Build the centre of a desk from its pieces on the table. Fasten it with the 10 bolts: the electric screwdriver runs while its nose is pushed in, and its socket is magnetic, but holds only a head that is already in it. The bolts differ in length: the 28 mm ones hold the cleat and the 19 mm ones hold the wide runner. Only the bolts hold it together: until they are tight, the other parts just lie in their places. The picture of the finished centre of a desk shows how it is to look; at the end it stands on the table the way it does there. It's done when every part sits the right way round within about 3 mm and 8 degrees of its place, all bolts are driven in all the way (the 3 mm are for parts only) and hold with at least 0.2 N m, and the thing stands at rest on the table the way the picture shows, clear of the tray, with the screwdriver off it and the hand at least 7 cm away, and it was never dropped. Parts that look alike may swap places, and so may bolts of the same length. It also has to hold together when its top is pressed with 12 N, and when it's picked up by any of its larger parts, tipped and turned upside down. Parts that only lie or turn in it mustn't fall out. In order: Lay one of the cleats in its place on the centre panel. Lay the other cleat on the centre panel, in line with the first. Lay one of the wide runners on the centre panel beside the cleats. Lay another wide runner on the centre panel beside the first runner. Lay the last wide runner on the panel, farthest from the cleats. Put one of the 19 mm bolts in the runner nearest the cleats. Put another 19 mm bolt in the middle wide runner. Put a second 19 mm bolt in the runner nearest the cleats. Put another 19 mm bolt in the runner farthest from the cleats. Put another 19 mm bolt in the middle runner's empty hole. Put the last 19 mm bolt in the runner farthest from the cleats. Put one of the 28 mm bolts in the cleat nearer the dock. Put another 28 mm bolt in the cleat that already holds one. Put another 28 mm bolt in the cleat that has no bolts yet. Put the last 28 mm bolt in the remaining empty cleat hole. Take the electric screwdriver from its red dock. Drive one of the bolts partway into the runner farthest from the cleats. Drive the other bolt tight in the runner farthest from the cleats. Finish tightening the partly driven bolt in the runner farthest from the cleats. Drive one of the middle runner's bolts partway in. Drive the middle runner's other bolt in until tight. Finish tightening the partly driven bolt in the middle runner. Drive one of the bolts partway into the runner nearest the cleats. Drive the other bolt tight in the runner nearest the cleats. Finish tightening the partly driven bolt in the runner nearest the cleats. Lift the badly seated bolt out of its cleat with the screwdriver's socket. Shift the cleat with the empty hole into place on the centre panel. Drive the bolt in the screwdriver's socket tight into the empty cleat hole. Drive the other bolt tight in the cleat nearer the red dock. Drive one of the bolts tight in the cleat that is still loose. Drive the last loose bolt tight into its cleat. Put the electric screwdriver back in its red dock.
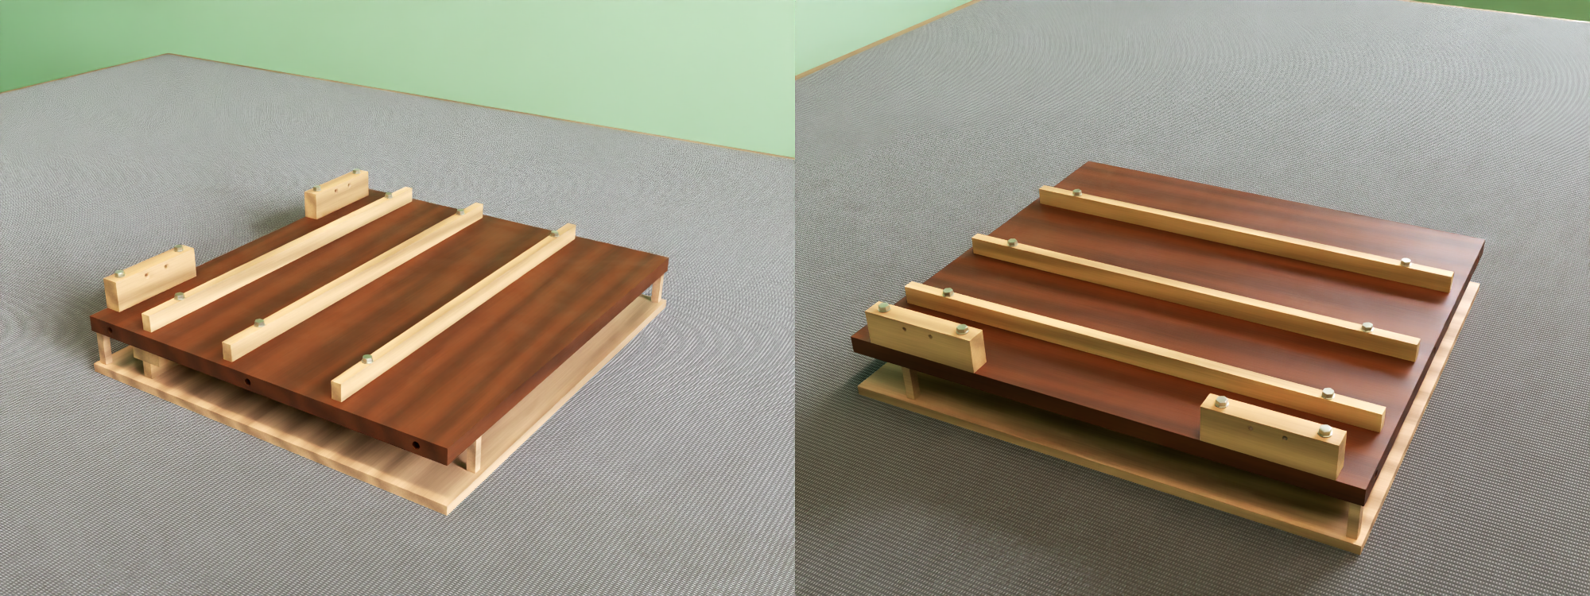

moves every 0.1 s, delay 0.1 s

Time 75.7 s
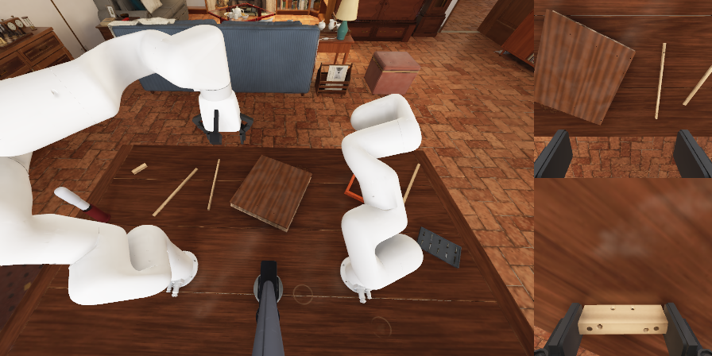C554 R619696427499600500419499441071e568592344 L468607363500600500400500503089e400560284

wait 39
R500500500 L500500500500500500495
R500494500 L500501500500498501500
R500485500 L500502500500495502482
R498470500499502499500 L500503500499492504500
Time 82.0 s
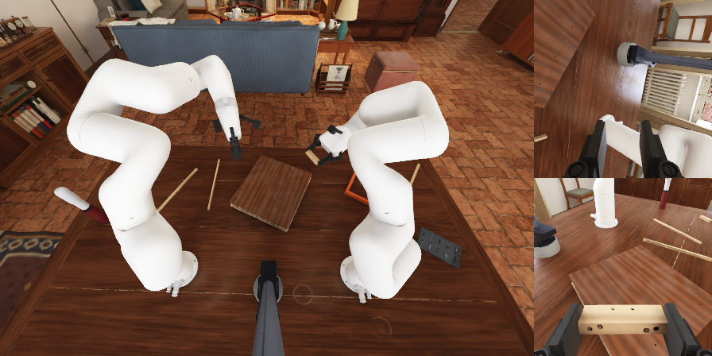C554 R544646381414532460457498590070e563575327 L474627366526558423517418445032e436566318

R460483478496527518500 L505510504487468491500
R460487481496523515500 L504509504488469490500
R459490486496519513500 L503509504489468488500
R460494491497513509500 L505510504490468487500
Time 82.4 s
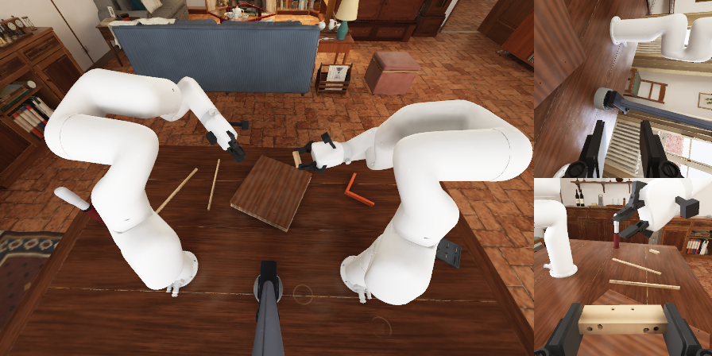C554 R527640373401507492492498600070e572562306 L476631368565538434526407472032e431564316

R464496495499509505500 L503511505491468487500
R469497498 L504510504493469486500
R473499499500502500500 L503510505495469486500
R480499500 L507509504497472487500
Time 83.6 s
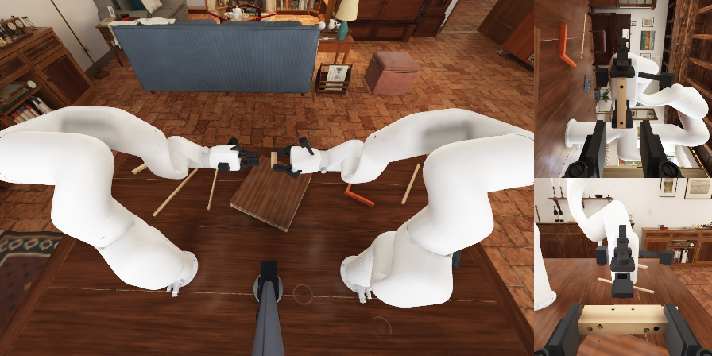C554 R507638371400500503503500600070e579559298 L488638371600500497500400500032e419559302

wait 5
L501500500
L504501500
L509501500
L515501499
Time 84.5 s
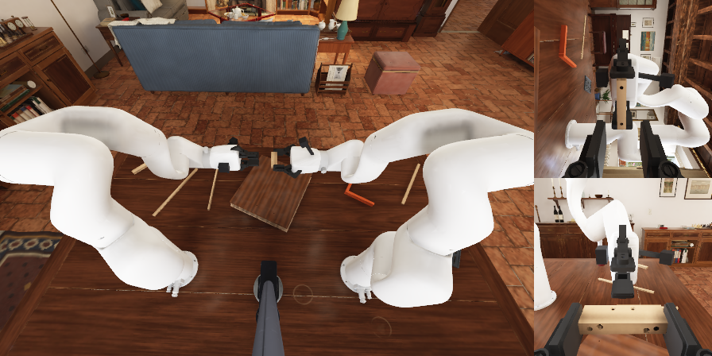C554 R507638371400500503503500600070e579559298 L489638371600500498500400500032e419559301

L521501498
L523501498
L521501500501500500500
L517500499
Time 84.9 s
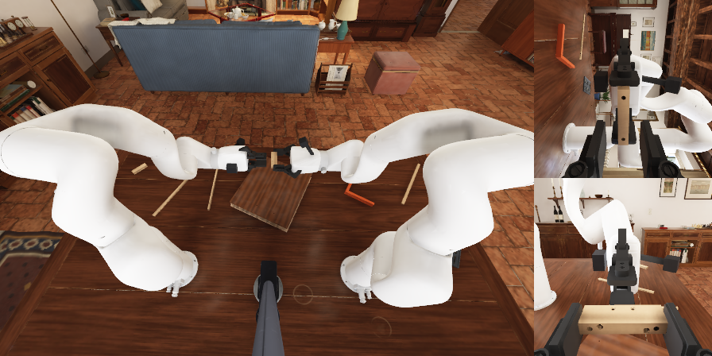C554 R507638371400500503503500600070e579559298 L497638371600500497500400500032e422559302

L514500499
L510499500
L505500501
L502500501
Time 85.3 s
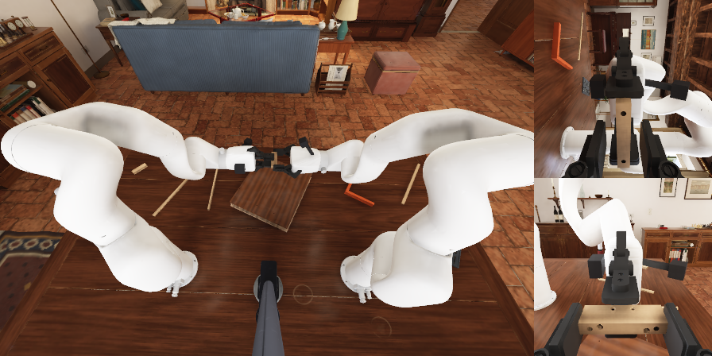C554 R507638371400500503503500600070e579559298 L503638371600500497500400499032e424559303

hold
hold
L500500500500500500468
hold
hold
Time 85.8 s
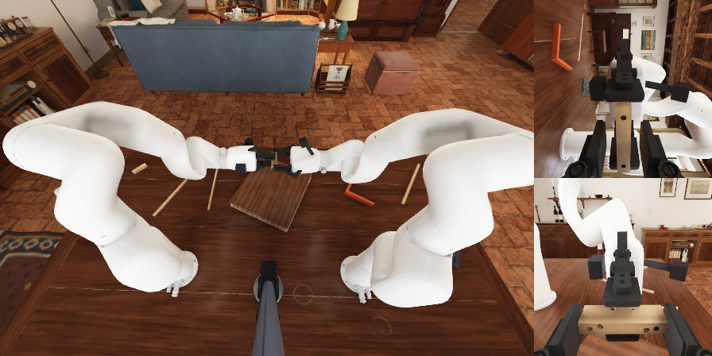C554 R507638371400500503503500600070e579559298 L504638371600500497500400499032e424559303

hold
hold
hold
hold
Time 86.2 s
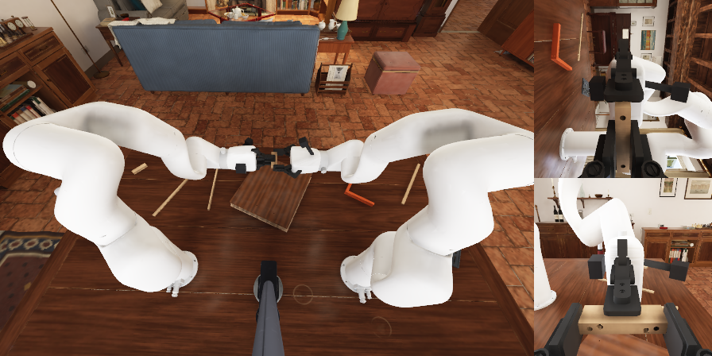C554 R507638371400500503503500600070e579559298 L504638371600500497500400499012e424559303

hold
hold
hold
hold
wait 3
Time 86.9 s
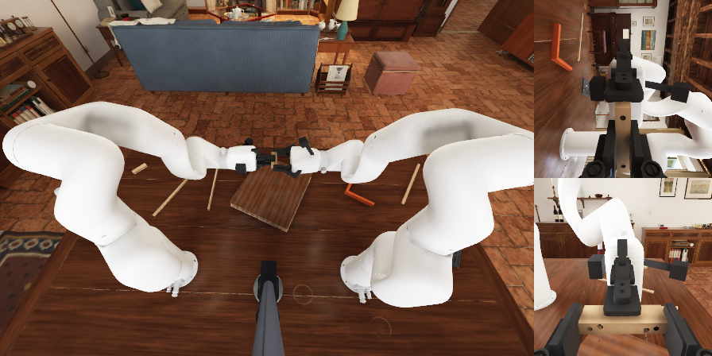C554 R507638371400500503503500600070e579559298 L504638371600500497500400499011e424559303

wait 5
R500500500500500500517
hold
hold
hold
hold
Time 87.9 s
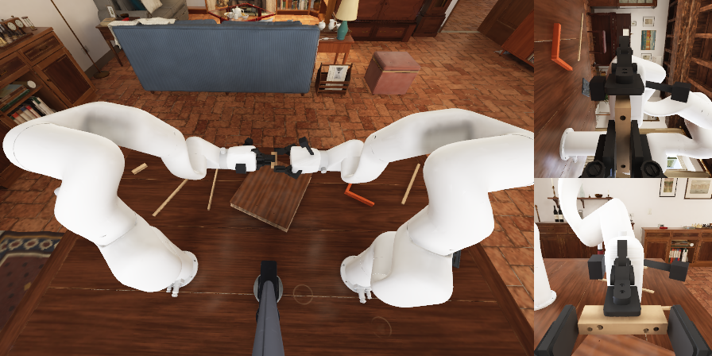C554 R507638371400500503503500600084e579559298 L504638371600500497500400499011e424559303

R500500500
R502500500
R508500499
R513500499
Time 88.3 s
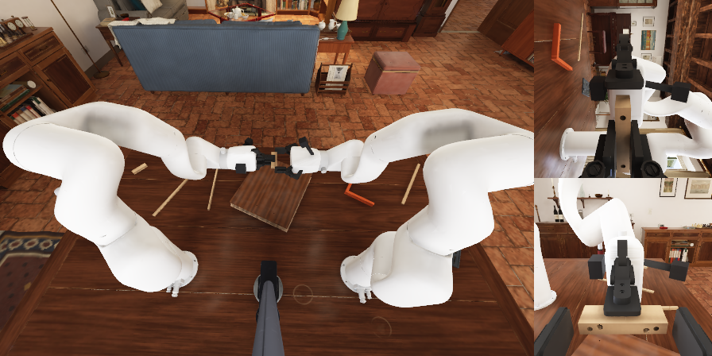C554 R507638371400500503503500600088e579559298 L504638371600500497500400499011e424559303

R515499500
R514499500 L499501500500500501500
R513500500 L495503499500501505500
R515501499500499499500 L490507498501503511500
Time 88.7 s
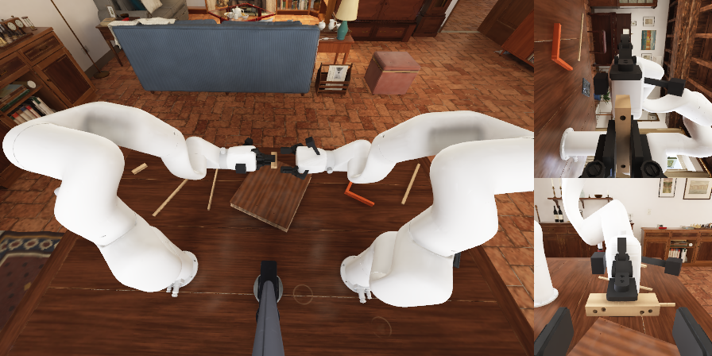C554 R513638371400500504504500600088e582559297 L504638371600501497501400499011e424559303

R524501499500497497500 L484513498502505519500
R531501498501494494500 L480518498503507525500
R536501497502489489500 L476521498504508530500
R537501496502484483500 L475522496505508531500
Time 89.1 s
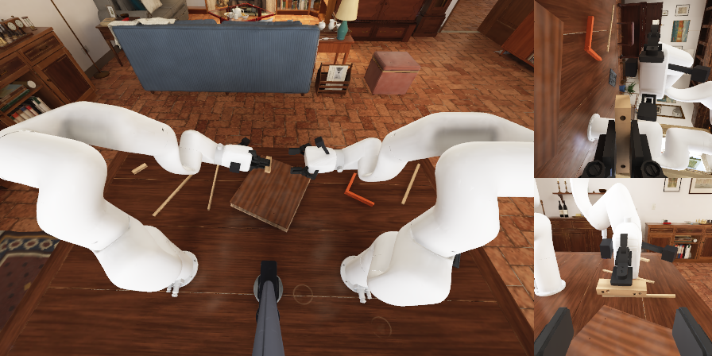C554 R523638370400505499499499600088e585559296 L497644370596525491525403496011e419558297

R536502495504481478500 L475521495505508532500
R536503496506478476500 L474520495506508532500e488500487
R537503497508477475500 L474519495508509532500
R537504497509477475500 L473520496509508532500
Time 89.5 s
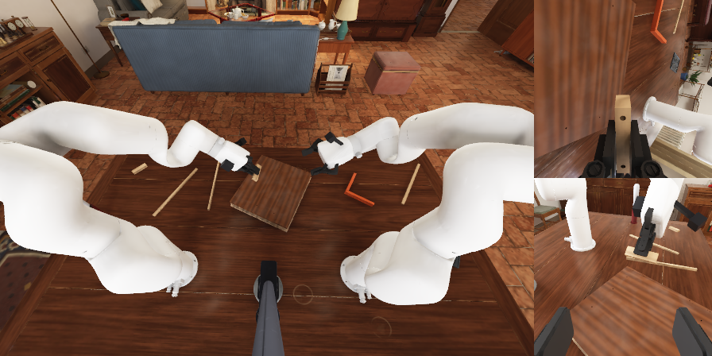C554 R538639368409533475473498596088e586559296 L486653368573566484564425484011e413558291

R538503497512476476500 L472522496510508532500
R537502496513476477500e511499493 L472522498510508530500
R537501498516476478500 L473523497510508529500
R537502499517477479500 L476524497510507527500
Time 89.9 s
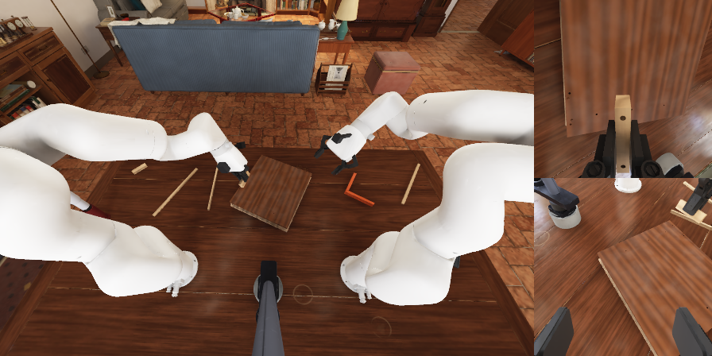C554 R555641366438566458442497582088e588559294 L474662366535593489587463467011e412558287

R535502499519477481500 L481526497508506522500
R536501500521477483500 L487526498506505516500
R535501501522477485500 L493519499503502509500
R534500502523477486500 L497512499501501504500
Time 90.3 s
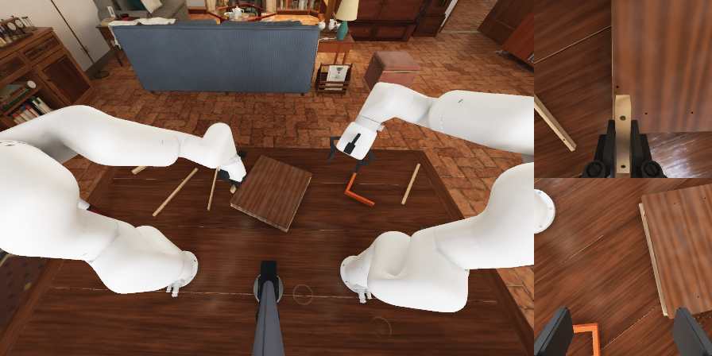C554 R571642365472589465418497558088e602560285 L466672366504600499590496456011e416558289

R533501502523478488500 L499505499
R529501502520480490500e529518463
R522501501515486493500
R512500501510491496500
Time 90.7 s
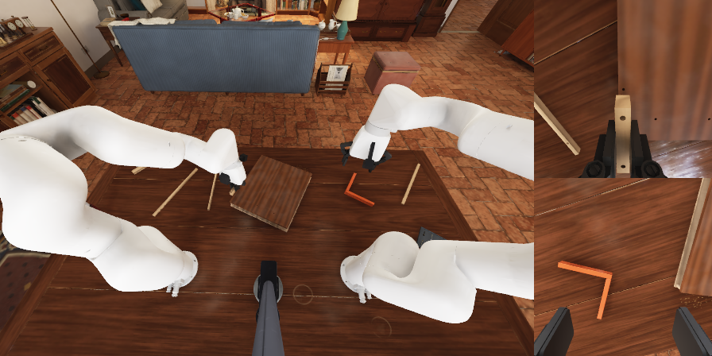C554 R585643366496599491404498528088e615566269 L465675365500600500590500456011e418558290

R504499500505495498500 L500500500
R501499500
hold
hold
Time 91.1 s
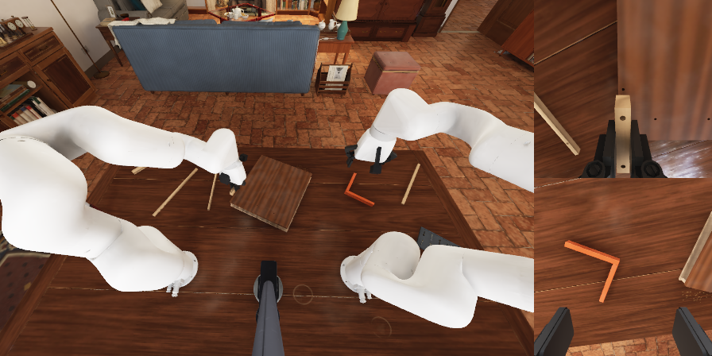C554 R589643366499600500402500520088e618569264 L465675365501600500590499456011e418558290

R500500500
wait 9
L500502500
L499505500
L499509499
L500511500501500500500
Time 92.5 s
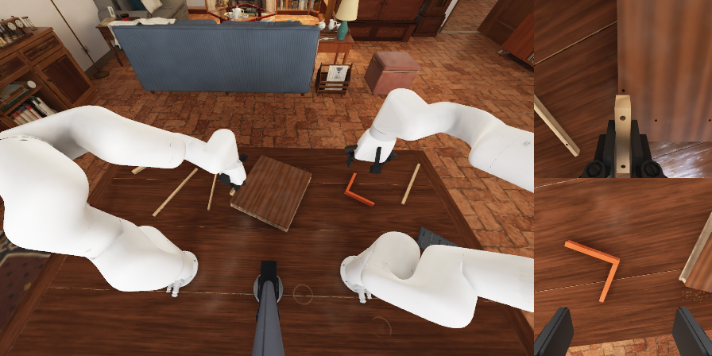C554 R589643366500600500402500520088e618569264 L465676365501600500590499456011e418558291

L500512500
L500512499
L500509500
L501505500
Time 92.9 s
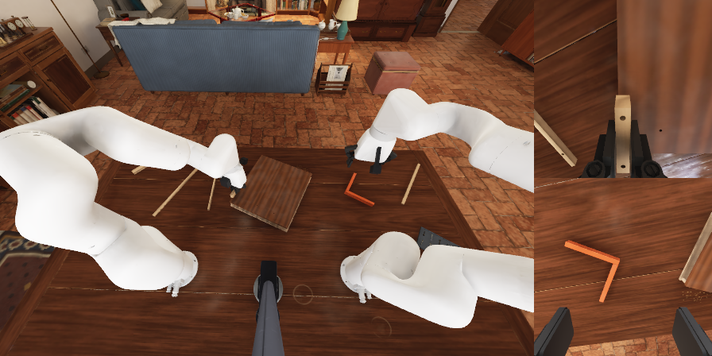C554 R589643366500600500402500520088e618569264 L465681365500600500590500456011e421558294

hold
hold
L500500500
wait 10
L500501500
L500502500
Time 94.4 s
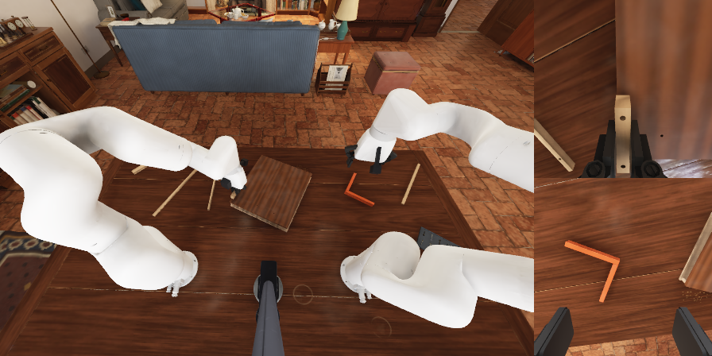C554 R589643366500600500402500520088e618569264 L465683365500600501590500456011e421558295

L500502500
L500501500
L500502500
hold
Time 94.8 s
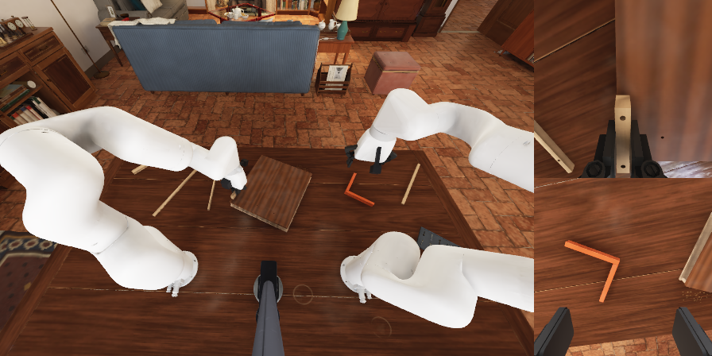C554 R589643366500600500402500520088e618569264 L465683365501600501590500456011e422558295

hold
L500501500
L500502500
hold
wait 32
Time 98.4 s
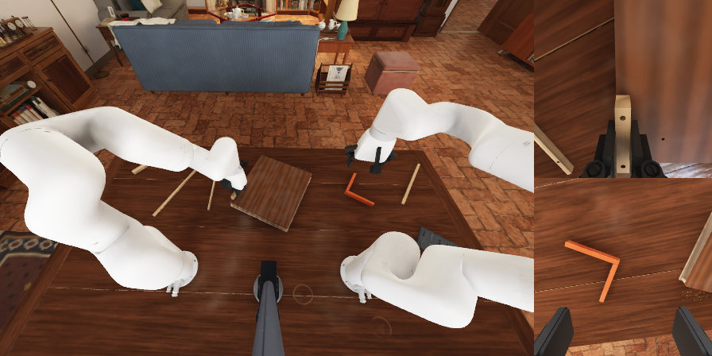C554 R589643366500600500402500520088e618569264 L465684365500600500590500455011e422558295

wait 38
L500501500500500500515
hold
hold
hold
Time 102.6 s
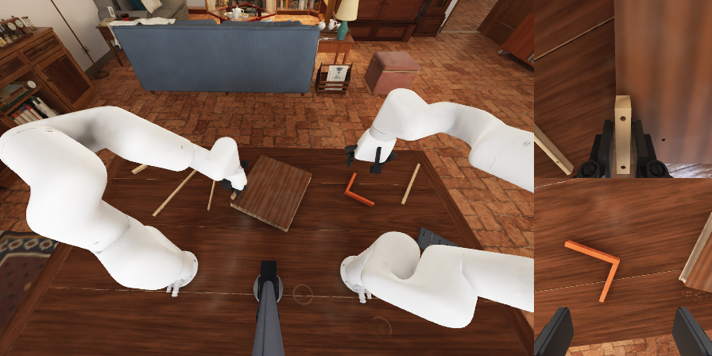C554 R589643366500600500402500520088e618569264 L465684365500600500590500455022e422558296

L500499500
L499493501
L497486501500500500507
L492477504501498500500e490499482
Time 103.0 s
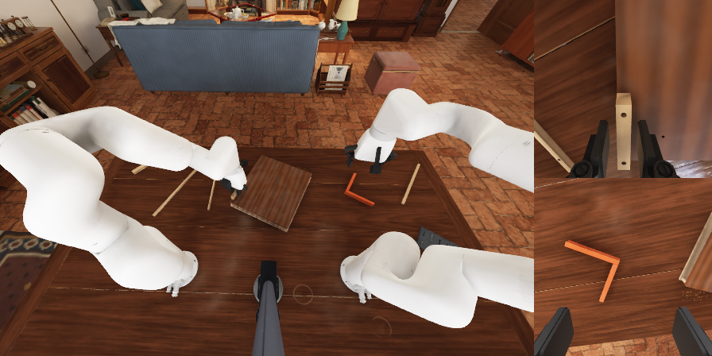C554 R589643366500600500402500520088e618569264 L465682365500600500589500455026e422558295

L484473506500495500521
L476475509500493500500
L469482510499491500521
L464492510499490500500
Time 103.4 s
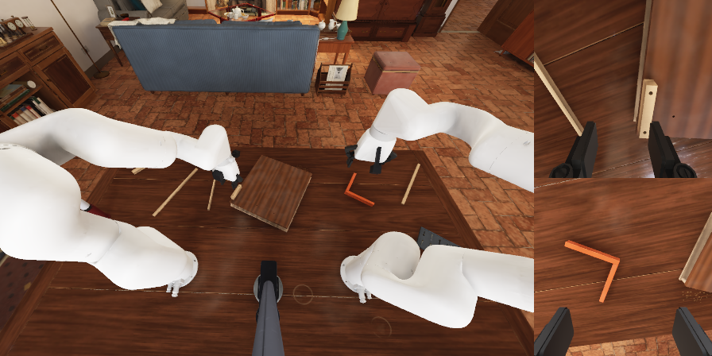C554 R589643366500600500402500520088e618569264 L457672368500600501593500463050e417558287

L462498512500489500522
L459503512499489501500
L457503514500488501516
L453504516500487500500
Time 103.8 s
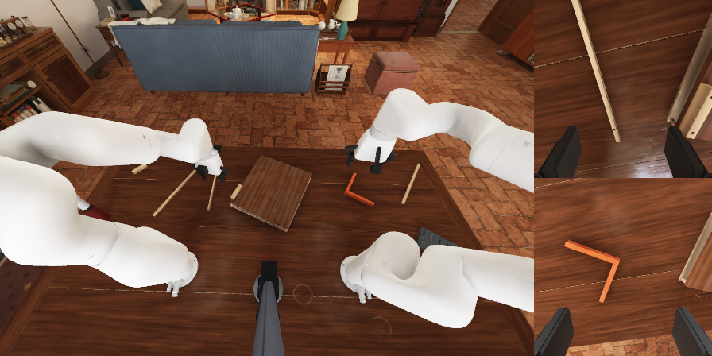C554 R589643366500600500402500520088e618569264 L440671374500600500598500478078e415558285

L450506517500486500505
L450506516500485500500
L452506516500485501500
L451505516500485501500
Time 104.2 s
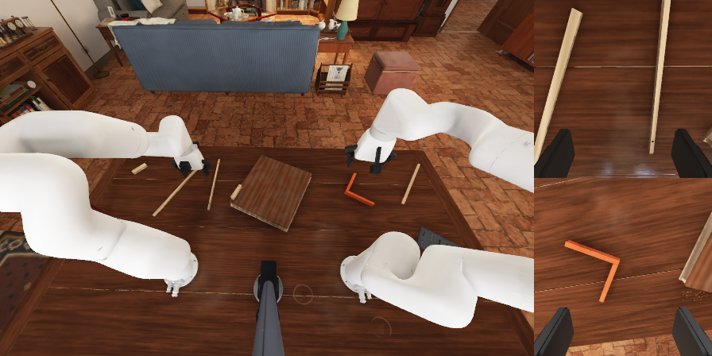C554 R589643366500600500402500520088e618569264 L418674381501600500600499500086e415558290

L450505516500486500500
L448503516501486500500
L450502516501486501500
L450503516500486501500
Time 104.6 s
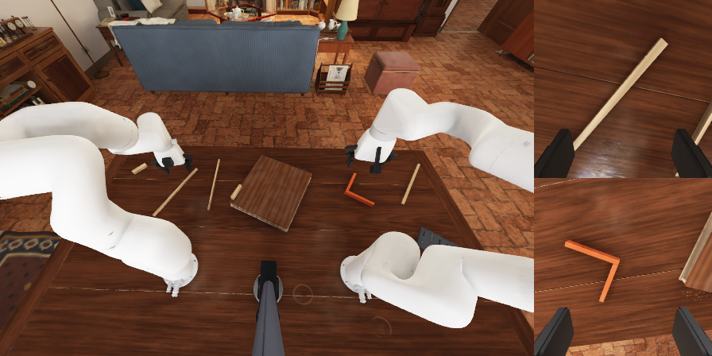C554 R589643366500600500402500520088e618569264 L397675388500600500598499521086e415559299

L450506515500486500500
L450507515500486500500
L450506517500486500500
L450505517500486500500
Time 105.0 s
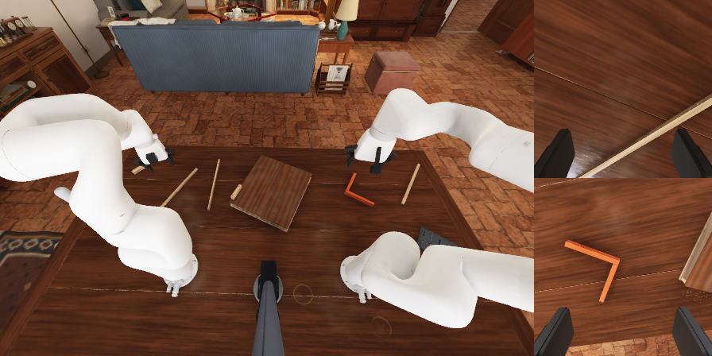C554 R589643366500600500402500520088e618569264 L375678394500600500591500542086e415562312

L448504518501485501500
L449504516501486501500
L449503516500486500500
L451503514500486500500
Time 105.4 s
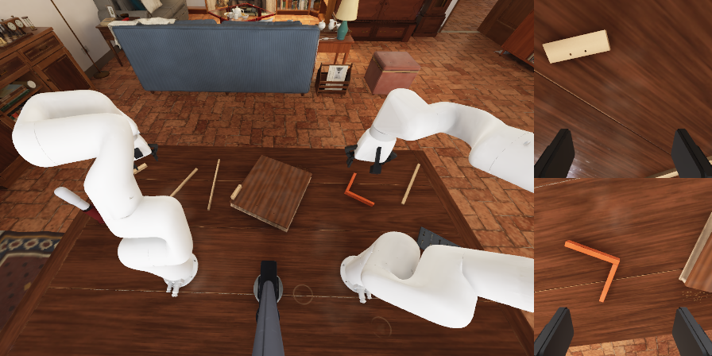C554 R589643366500600500402500520088e618569264 L353680402500600500580500560086e410568326

L455503512501488500500
L467503509501491500500
L478502507500494500500
L491501505
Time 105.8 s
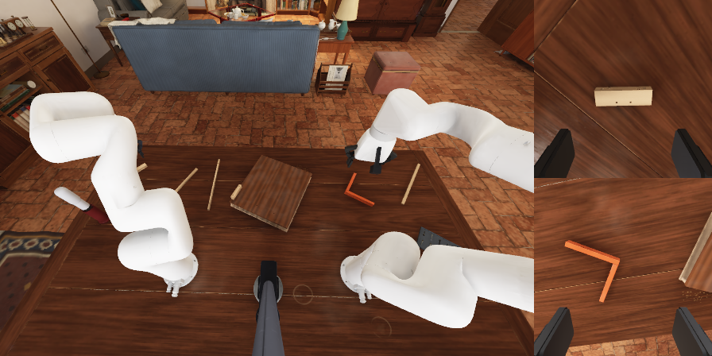C554 R589643366500600500402500520088e618569264 L335681407501600500569500573086e403577336

L497500501500499501500
hold
hold
hold
